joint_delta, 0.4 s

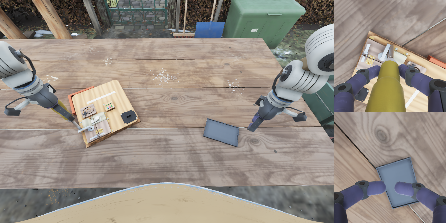R joints 104 48 -114 117 -73 1 17, 339 -319 117, -1 0 -100, -77 64 0, 11, tips 0 -14 130, 0 13 131. L joints 107 56 -110 111 -80 6 23, 357 367 151, 0 -2 -100, 52 85 -1, 22, tips 0 18 145, 0 -20 146. Torso joints 492. Base. Head 0 57. Camera 92 0 588, 54 0 -84, 0 -100 0

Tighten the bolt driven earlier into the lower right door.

R500500500500500500500499i500500500 L488499516496488493672485t500470485i500545471
